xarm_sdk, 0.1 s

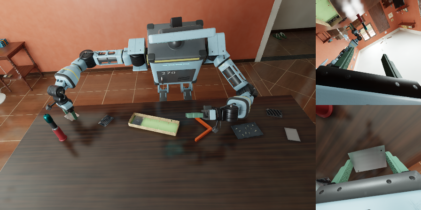R 350 -716 46, 1 1 -100, -55 -83 -2, 85. L 541 39 200, 0 -100 0, 71 0 71, 72. Base. Camera 1164 -58 887, -72 -6 -69, -1 100 -8
right.set_servo_cartesian([350.3, -715.6, 46.4, -179.0, 0.0, -33.4])
right.set_gripper_position(659)
left.set_servo_cartesian([541.1, 38.9, 200.4, 90.1, 45.1, 0.1])
left.set_gripper_position(558)
base.move(0.0, 0.0, 0.0)

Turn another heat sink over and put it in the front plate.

right.set_servo_cartesian([358.6, -690.5, 66.4, -175.7, 1.3, -30.4])
right.set_gripper_position(556)
left.set_servo_cartesian([541.6, 33.1, 200.4, 90.1, 45.1, 0.1])
base.move(0.0, -0.2, 0.0)
